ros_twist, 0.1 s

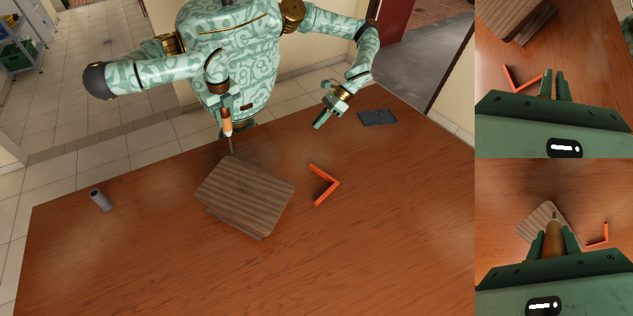R 355 -149 297, -1 0 -100, -19 98 0, 34. L 400 179 168, -1 -66 -75, -90 33 -28, 9. Base. Camera 988 -295 840, -64 17 -75, 37 92 -11

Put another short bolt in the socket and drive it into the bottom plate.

right_twist: {linear: {x: 0.002, y: -0.001, z: -0.025}, angular: {x: 0.00, y: 0.00, z: 0.00}}
right_gripper: {position: 0.024}
left_twist: {linear: {x: -0.035, y: 0.226, z: -0.038}, angular: {x: 0.45, y: -0.83, z: -1.24}}
left_gripper: {position: 0.010}
cmd_vel: {linear: {x: 0.000, y: 0.000}, angular: {z: 0.00}}
